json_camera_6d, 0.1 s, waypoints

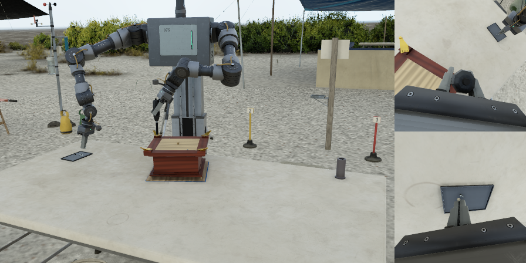R -641 83 2237, -23 95 20, -25 14 -96, 2. L -220 -99 2030, -55 84 6, -26 -24 94, 31. Base. Camera 698, -2 -97 -26
{"right": {"position": [-0.641, 0.083, 2.237], "rotation": [0.940, 0.269, -0.208, -0.252, 0.141, -0.957], "gripper": 0.002}, "left": {"position": [-0.220, -0.099, 2.030], "rotation": [-0.797, -0.494, -0.346, -0.259, -0.239, 0.936], "gripper": 0.031}, "base": [0.000, 0.000, 0.000]}

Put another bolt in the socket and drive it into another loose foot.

{"right": {"position": [-0.576, 0.063, 2.183], "rotation": [0.917, 0.075, -0.392, -0.393, 0.007, -0.919], "gripper": 0.000}, "left": {"position": [-0.220, -0.094, 2.031], "rotation": [-0.796, -0.495, -0.348, -0.259, -0.241, 0.935], "gripper": 0.000}, "base": [0.000, 0.000, 0.001]}
